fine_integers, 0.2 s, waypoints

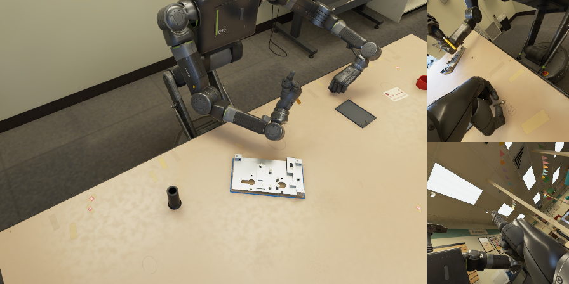R 373 42 257, -87 30 39, 48 64 60, 0, tips 67 94 79, 21 35 71, 5 30 67, -11 26 62, -27 39 74. L 385 406 -1, 0 0 -100, 12 99 0, 6, tips 17 -32 106, 18 -62 108, 6 -44 74, -10 -41 66, -21 -39 60. Base. Camera 1072 -720 1057, -54 35 -77, 54 84 0
37281,4166,25713,2330,-12009,-9114,0,6667,9421,7944,2136,3494,7148,481,2986,6684,-1117,2597,6200,-2742,3897,7359,38481,40557,-127,1919,31342,36,557,1735,-3209,10621,1797,-6181,10826,616,-4351,7413,-979,-4069,6582,-2111,-3917,5971,0,0,0

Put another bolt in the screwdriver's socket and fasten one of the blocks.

37248,4166,25768,2361,-12049,-9120,0,6434,9562,8000,2156,3526,6760,490,3241,6050,-1154,2825,5673,-2756,3931,7097,38506,40556,-170,1916,31340,37,0,1735,-3709,10621,1797,-5581,10726,610,-4349,7393,-984,-4086,6569,-2086,-3920,5983,3,0,1
